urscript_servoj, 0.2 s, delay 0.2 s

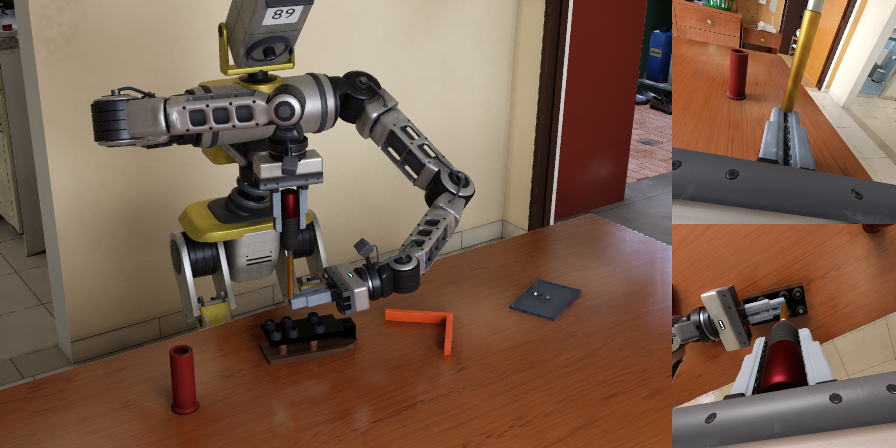R joints 109 29 -93 92 -73 95 70, 451 -99 268, 0 0 -100, -11 -99 0, 32. L joints 55 24 -77 76 -29 45 -98, 449 -90 113, -11 -99 -11, -99 11 0, 4. Torso joints 360. Base. Camera 1903 -668 916, -84 38 -39, 41 91 0
servoj([1.9110, 0.4986, -1.6279, 1.5992, -1.2656, 1.6660, 1.2144]) # right
rq_move(181) # right
servoj([0.9564, 0.4182, -1.3465, 1.3277, -0.5070, 0.7832, -1.7095]) # left
rq_move(247) # left
set_torso([0.360])
set_base([0.000, 0.000, 0.0000])

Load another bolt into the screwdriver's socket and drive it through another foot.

servoj([1.9115, 0.4988, -1.6279, 1.6003, -1.2665, 1.6659, 1.2154]) # right
rq_move(205) # right
rq_move(154) # left
set_base([0.000, 0.000, 0.0002])
